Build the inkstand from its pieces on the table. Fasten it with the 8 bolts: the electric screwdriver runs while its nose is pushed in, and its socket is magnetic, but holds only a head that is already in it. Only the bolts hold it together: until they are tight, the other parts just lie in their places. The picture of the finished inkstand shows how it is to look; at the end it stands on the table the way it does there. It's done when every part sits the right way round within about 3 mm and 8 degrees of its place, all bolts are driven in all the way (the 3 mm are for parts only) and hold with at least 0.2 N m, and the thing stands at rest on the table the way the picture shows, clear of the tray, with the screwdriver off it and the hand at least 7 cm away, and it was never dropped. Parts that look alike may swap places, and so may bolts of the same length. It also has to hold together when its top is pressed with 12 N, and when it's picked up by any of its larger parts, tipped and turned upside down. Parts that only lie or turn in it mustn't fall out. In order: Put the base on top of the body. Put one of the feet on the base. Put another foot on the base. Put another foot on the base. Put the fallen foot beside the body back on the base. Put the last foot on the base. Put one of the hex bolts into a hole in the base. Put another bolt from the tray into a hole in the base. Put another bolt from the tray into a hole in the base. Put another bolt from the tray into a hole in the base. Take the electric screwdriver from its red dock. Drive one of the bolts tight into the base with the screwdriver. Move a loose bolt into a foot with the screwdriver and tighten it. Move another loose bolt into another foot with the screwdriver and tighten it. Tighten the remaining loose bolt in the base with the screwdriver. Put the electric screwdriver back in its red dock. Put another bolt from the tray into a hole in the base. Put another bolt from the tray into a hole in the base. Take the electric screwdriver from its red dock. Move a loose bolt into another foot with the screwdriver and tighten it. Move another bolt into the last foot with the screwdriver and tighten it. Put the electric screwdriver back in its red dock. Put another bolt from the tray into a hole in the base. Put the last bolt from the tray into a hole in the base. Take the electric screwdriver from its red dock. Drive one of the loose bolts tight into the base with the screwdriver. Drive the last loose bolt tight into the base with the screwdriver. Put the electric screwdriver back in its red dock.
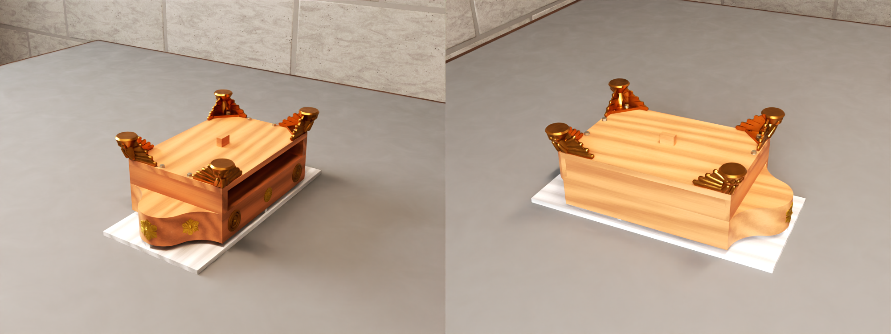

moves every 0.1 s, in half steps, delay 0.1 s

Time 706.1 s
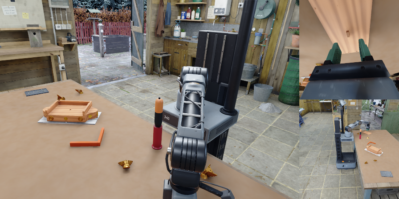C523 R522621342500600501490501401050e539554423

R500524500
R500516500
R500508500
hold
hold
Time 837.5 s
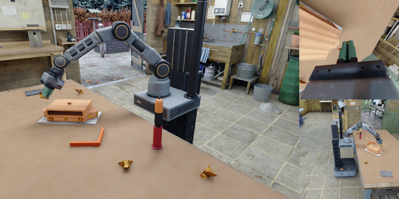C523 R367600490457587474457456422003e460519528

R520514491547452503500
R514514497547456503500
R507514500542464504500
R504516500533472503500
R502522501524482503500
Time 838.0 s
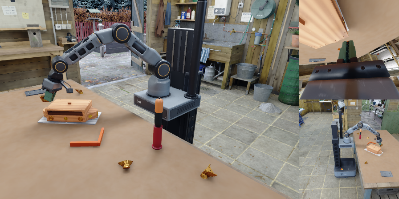C523 R371604488461592495493491401003e460522523

R500528500515488502500
R500528500
R502524501
R501518503
R500510500
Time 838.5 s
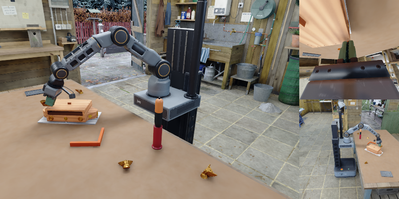C523 R371610489460592500500501400003e458525521

R500504500
hold
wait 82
R500502500
R501506498
R501508498
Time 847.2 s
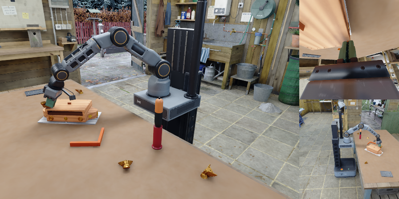C523 R371612489460592500500500400003e458525521

hold
hold
R501500498
R501502498
R503502499
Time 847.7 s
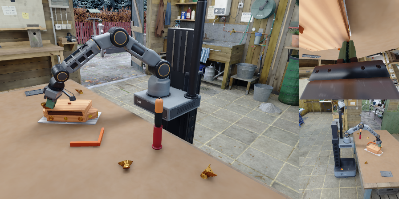C523 R372613488460592500500500400003e458526521

hold
R501500503
hold
hold
R499500502
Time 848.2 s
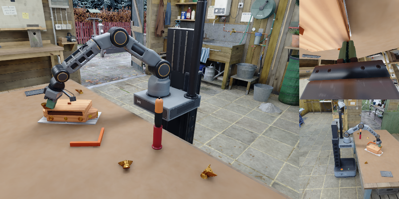C523 R372613488460592500500500400003e458526521

R497502501
hold
R499500497
hold
R501502498
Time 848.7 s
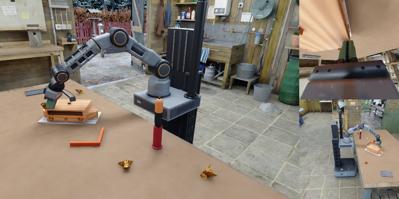C523 R371613488460592501500501400003e458526521

hold
hold
hold
hold
hold
hold
hold
hold
hold
hold
hold
hold
hold
hold
R500502500
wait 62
R500504500501500498515
R500504500501500498508
hold
R500502500
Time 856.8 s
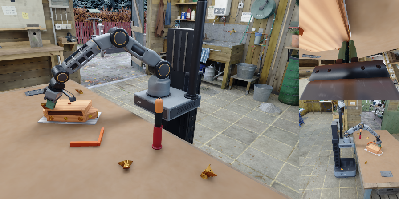C523 R372614488460592501500501400015e457526520

hold
hold
hold
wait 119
R500496500
R503492499
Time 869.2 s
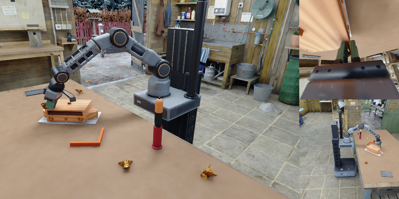C523 R372614488461592501500501400011e458526521

R506482506500502500500
R511474513498508499505
R509468531496518500500
R508464549494526499500
R506464571493538496500
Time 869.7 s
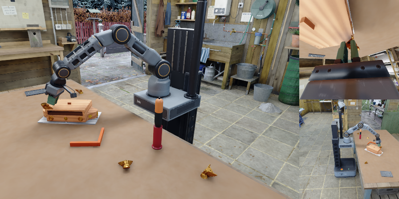C523 R373607494461592503489498401015e461520524

R506464587491550495505
R503468600489558496500
R503474607487560494503
R503480611487562494500
R503486611490564494503
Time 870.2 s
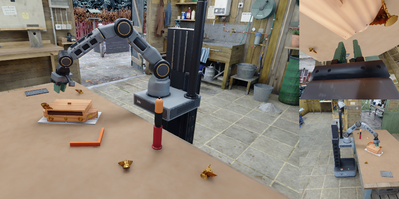C523 R374599520469594511442490419023e463514535

R503492611490564494500
R501496610487564494504
R502504609487564494500
R504512610489564496503
R505522608490562494500
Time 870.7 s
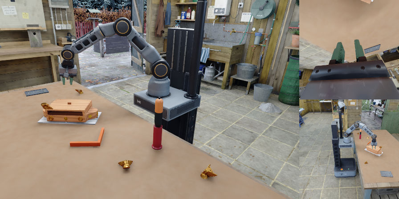C523 R375599548481597515407487466033e461515546

R505526608488562493503
R503532604489562496500
R501538603489560496500
R502544602489558496500
R503548600489558496505
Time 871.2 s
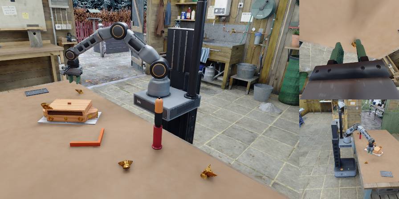C523 R376608576493599511403491521036e455522558

R502550597489558496500
R502552594490554497500
R502554583491548495500
R503554569493542496503
R501550552495530497500
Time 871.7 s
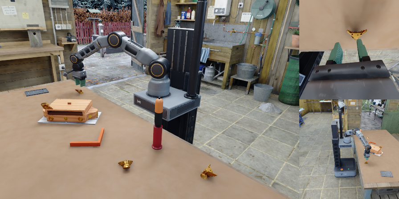C523 R376622598501600504422499563044e448537572

R503546537496522500500
R502538520497512501500
R500530507
R500520500
R498512499
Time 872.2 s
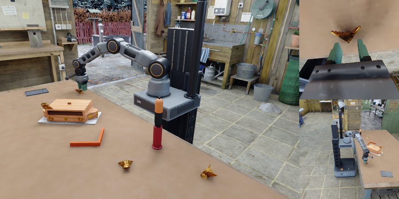C523 R377631604502600501429501571044e447544576

R500506500
hold
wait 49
R500500500500500500497
R498504499500500500507
R498510499500500500490
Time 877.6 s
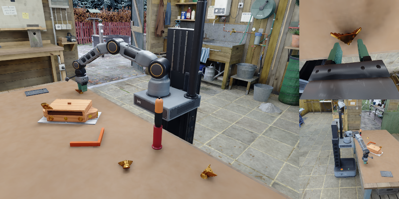C523 R377632604502600501429500571044e446545576

R497518498500500500495
R497520498500500500494
R497516498
R498510499
R500506500
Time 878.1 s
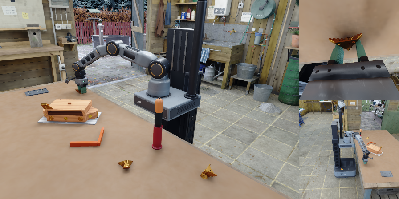C523 R376636603502600501429501571035e445548576

hold
hold
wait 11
R500502500
R500504500
R500506500
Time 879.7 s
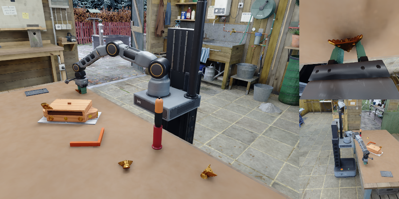C523 R376637603502600501429501571035e445549576

R500504500
R500506500
R500500500
hold
hold
hold
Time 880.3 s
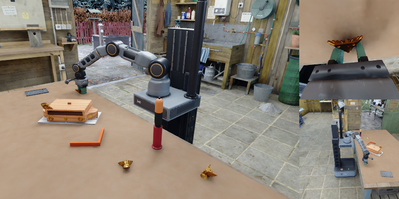C523 R376637603502600501429500571035e445549576

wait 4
R500500500500500500497
hold
hold
R500500500500502500497
R500500500500502500497
hold
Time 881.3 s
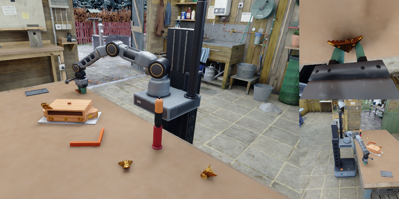C523 R376637603502600501430500571029e445549576

R500500500500500500497
hold
R500500500500500500497
hold
hold
R500500500500500500497
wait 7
R500500500500500500496
R501498498500500500509
R501496498
R498494499
R497492498
R497492498
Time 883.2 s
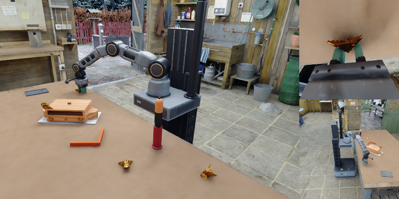C523 R376636603502600501430501571027e445548576

R498490496
R497492498
R495494497
hold
R499498497500500500515
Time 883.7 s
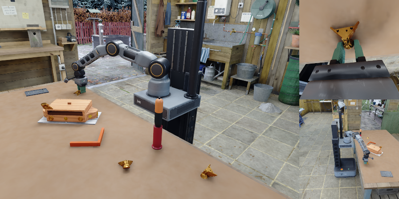C523 R375634602502600501430501571028e445548575

R501500498500500500507
hold
R500500500
hold
hold
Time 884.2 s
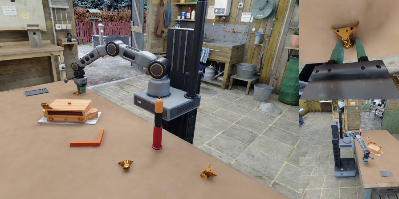C523 R375634602502600501430501571035e445548575

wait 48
R500502500
R500504500
R500506500
R500506500
R502506501
hold
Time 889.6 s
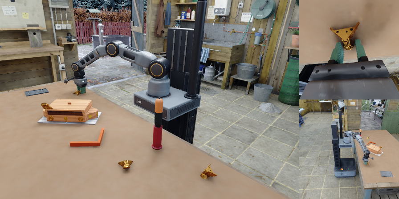C523 R375636602502600501430501571035e445549575

R500502500
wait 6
R500500500500500500497
R500500500500500500496
R500500500500500500509
hold
hold
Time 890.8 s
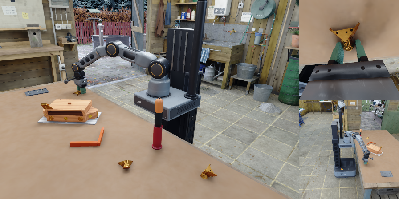C523 R375636602502600501430501571032e445549575

R500500500500500500497
R500500500500500500496
R500500500500500500509
hold
hold
R500500500500500500497
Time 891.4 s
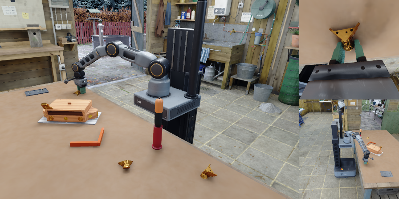C523 R375636602502600501430501571033e445549575

R500500500500500500497
hold
hold
R500498500500500500497
hold
hold
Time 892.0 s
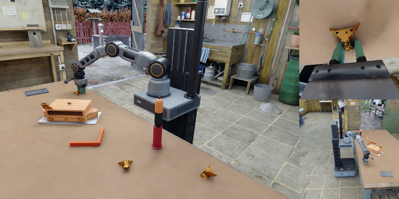C523 R375636602502600501430501571030e445549575

hold
R500500500500500500509
R500500500500500500497
hold
hold
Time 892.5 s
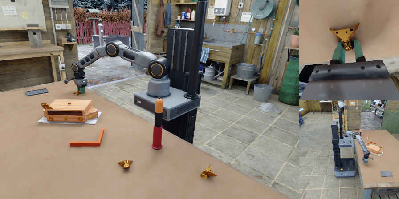C523 R375636602502600501430501571029e445549575

hold
hold
hold
hold
R500500500500500500496
R500500500500500500509
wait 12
R500498500
R498492499
R498486499
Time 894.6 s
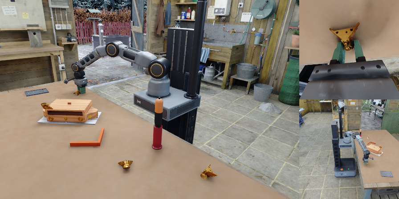C523 R375636602502600501430501571028e445549575

R498476499
R499472497
R498468496
R498472496
R498478499
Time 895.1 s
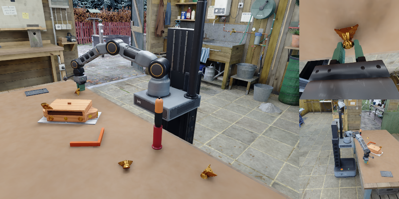C523 R374629601502600501430501571028e446545574

R498486499
hold
hold
hold
hold
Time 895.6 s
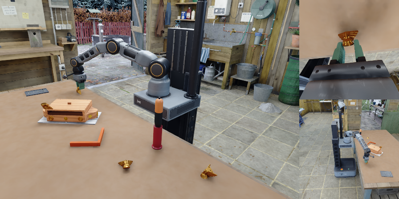C523 R374627601502600501430501571027e446545574

hold
hold
hold
R500498500500500500490
hold
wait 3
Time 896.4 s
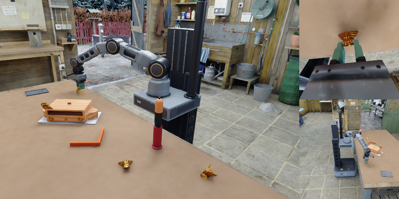C523 R374627601502600501430501571027e446545574

hold
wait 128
R501498498
R501494498
R503488495497504501500
R508482486492510502500
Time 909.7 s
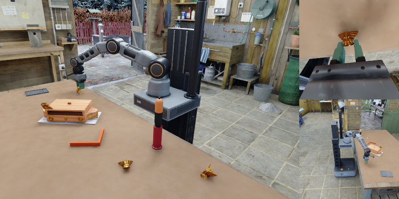C523 R374626601502600500430501572027e446544574

R514478473485520502500
R520476459476530502500
R526474448469540500500
R530474439463548499500
R533476433460554497500
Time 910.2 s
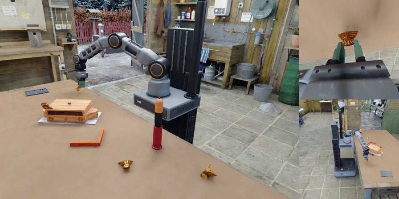C523 R380620590498598479454518587027e451533573

R532476431459556494500
R532476431460556490500
R531476432459556487500
R530478434461556483500
R532478435462556482500
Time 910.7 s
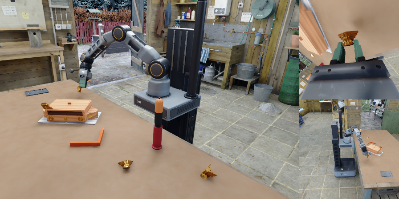C523 R388615572488586450503550586027e458523572

R532478435461556479500
R531478437462554477500
R530476439463554476500
R527476439464554474500
R528476442464552471500
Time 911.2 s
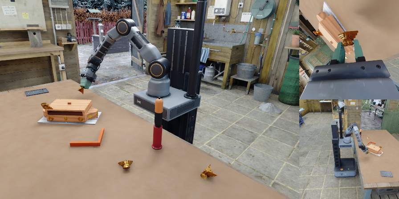C523 R396609556475571434551567553027e465514568

R528478442464552471500
R528478442465552469500
R530480443465552469500
R529480445467550469500
R528480447467550469500
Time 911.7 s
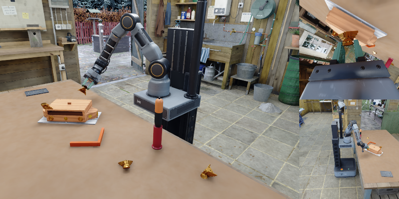C523 R403603541460559430582557500027e472507562

R526478445466548468500
R528480447466548468500
R526480448467548466500
R528482449468548467500
R526486453470546468500
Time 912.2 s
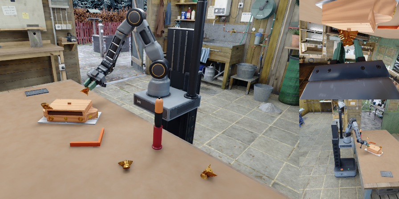C523 R410598528446553434583523450027e482500554

R522496460474538473500
R519506469478530478500
R512516479486520485500
R508522486491512492500
R503526495497506498500
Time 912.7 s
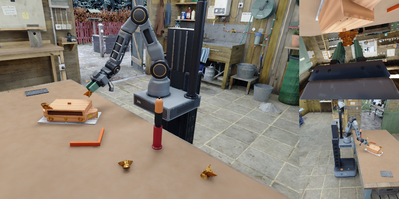C523 R414600520440553440570499429027e484499550

R501526498
R500518500
R500510500
hold
hold
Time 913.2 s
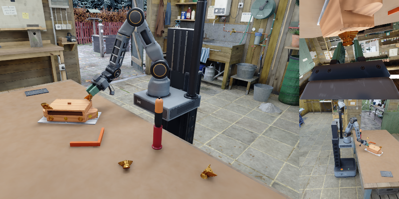C523 R414605520439552440570499428027e480501549

hold
hold
hold
R500500500
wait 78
R500502500
R501506503499502497500
R500508504
R500506504500502500500
hold
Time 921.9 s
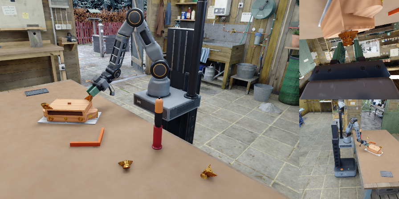C523 R414606521439553441569498427027e478502550

R500502500
R501502498
R501502498
hold
R502502501
hold
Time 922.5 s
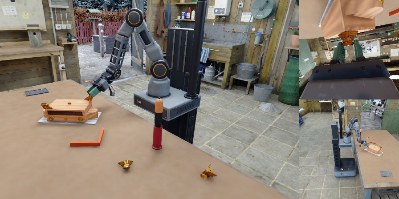C523 R414606521439553441569499427027e478502550

R501502503
R499502502
R497502501
hold
R498500499
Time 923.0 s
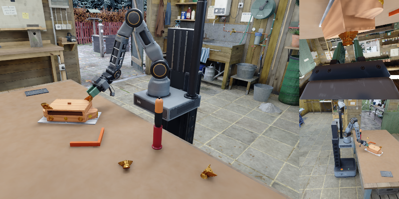C523 R414607521439553441569498427027e477502550

R499502497
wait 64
R500504500
hold
hold
hold
hold
hold
hold
hold
hold
hold
R501504498501500498514
R501504498501500498508
hold
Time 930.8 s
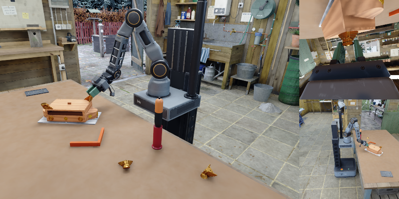C523 R414607521439553441569498427027e477502550

hold
hold
hold
hold
hold
R499500502500500500504
